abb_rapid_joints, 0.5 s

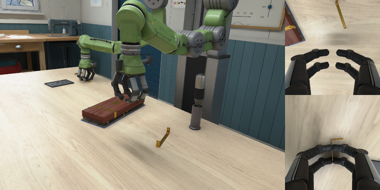R joints 57 -6 54 46 39 -116 -39, 320 -571 -1, -1 0 -100, 94 35 -1, 0, tips 18 -7 130, 18 6 130, -18 6 130, -18 -6 130. L joints 5 12 60 41 62 -150 -33, 581 241 166, 0 -1 -100, -1 100 -1, 16, tips 19 16 130, 18 -16 131, -18 -16 131, -18 16 130. Torso joints 686. Base. Camera 1005 799 423, -62 -72 -32, -77 64 5
T_ROB_R: MoveAbsJ [57.1,-5.6,54.4,45.9,38.6,-116.4,-38.8], vmax, fine, tool0;
T_ROB_R: g_MoveTo 0.0;
T_ROB_R: Set_thumb [18.4,-7.1,129.9];
T_ROB_R: Set_index [18.4,5.6,129.7];
T_ROB_R: Set_middle [-18.4,6.4,129.8];
T_ROB_R: Set_ring [-18.4,-6.0,129.9];
T_ROB_L: MoveAbsJ [5.2,12.1,60.3,40.7,61.5,-149.5,-33.3], vmax, fine, tool0;
T_ROB_L: g_MoveTo 15.6;
T_ROB_L: Set_thumb [18.8,15.9,130.1];
T_ROB_L: Set_index [18.4,-15.7,130.8];
T_ROB_L: Set_middle [-18.4,-16.0,130.9];
T_ROB_L: Set_ring [-18.4,15.7,130.2];
Set_torso [686.4];
Set_base [0.0,0.0,0.0];

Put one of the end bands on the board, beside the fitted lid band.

T_ROB_R: MoveAbsJ [57.0,-6.4,56.6,46.2,39.9,-118.7,-37.5], vmax, fine, tool0;
T_ROB_R: Set_thumb [18.4,-4.7,128.5];
T_ROB_R: Set_index [18.4,0.9,127.1];
T_ROB_R: Set_middle [-18.4,1.4,127.2];
T_ROB_R: Set_ring [-18.4,-1.2,127.1];
T_ROB_L: g_MoveTo 15.2;
T_ROB_L: Set_thumb [18.8,15.5,130.1];
T_ROB_L: Set_index [18.4,-15.9,130.9];
T_ROB_L: Set_middle [-18.4,-16.2,131.0];
T_ROB_L: Set_ring [-18.4,15.4,130.1];
Set_base [-0.1,-0.1,0.0];
